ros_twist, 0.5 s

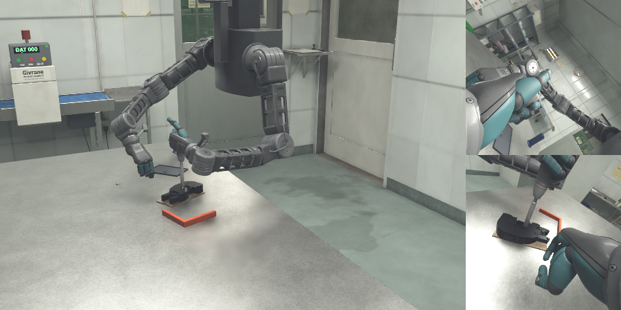R 517 152 64, -12 0 -99, -6 100 0, 4, tips 18 33 106, 18 61 108, 6 43 74, -10 40 66. L 385 206 249, -59 -78 22, -81 59 -9, 0, tips 67 -94 79, 21 -34 70, 5 -30 60, -11 -29 56. Base. Camera 1125 1814 700, -48 -82 -30, -86 51 -1

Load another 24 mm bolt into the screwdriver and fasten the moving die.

right_twist: {linear: {x: 0.000, y: 0.000, z: 0.000}, angular: {x: 0.00, y: 0.00, z: 0.00}}
right_gripper: {position: 0.004}
right_thumb: {thumb_x: 0.000, thumb_y: 0.000, thumb_z: 0.000}
right_index: {index_x: 0.000, index_y: 0.000, index_z: 0.000}
right_middle: {middle_x: 0.000, middle_y: 0.000, middle_z: 0.000}
right_ring: {ring_x: 0.000, ring_y: 0.000, ring_z: 0.000}
left_twist: {linear: {x: -0.004, y: -0.004, z: -0.010}, angular: {x: 0.00, y: 0.00, z: 0.00}}
left_gripper: {position: 0.000}
left_thumb: {thumb_x: 0.000, thumb_y: 0.000, thumb_z: 0.000}
left_index: {index_x: 0.000, index_y: 0.000, index_z: 0.000}
left_middle: {middle_x: 0.000, middle_y: 0.000, middle_z: 0.000}
left_ring: {ring_x: 0.000, ring_y: 0.000, ring_z: 0.000}
cmd_vel: {linear: {x: 0.000, y: 0.000}, angular: {z: 0.000}}
